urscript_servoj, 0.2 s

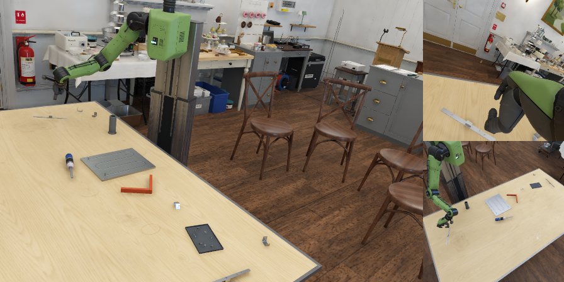R joints 1 38 85 -113 133, 316 -526 885, 1 -20 -98, -77 -63 13, 11, tips 17 28 105, 18 66 106, 6 44 73, -10 40 65. Torso joints 822. Base. Camera 1850 1052 1657, -85 -33 -40, -42 90 15
servoj([0.0138, 0.6589, 1.4901, -1.9735, 2.3250])
rq_move(225)
set_thumb([0.017, 0.028, 0.105])
set_index([0.018, 0.066, 0.106])
set_middle([0.006, 0.044, 0.073])
set_ring([-0.010, 0.040, 0.065])
set_torso([0.822])
set_base([0.000, 0.000, 0.0000])

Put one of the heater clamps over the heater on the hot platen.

servoj([0.0139, 0.6608, 1.4973, -1.9807, 2.3244])
rq_move(198)
set_thumb([0.016, 0.021, 0.107])
set_index([0.016, 0.072, 0.108])
set_middle([0.006, 0.044, 0.074])
set_ring([-0.010, 0.040, 0.066])
set_torso([0.793])
set_base([0.000, 0.000, 0.0001])
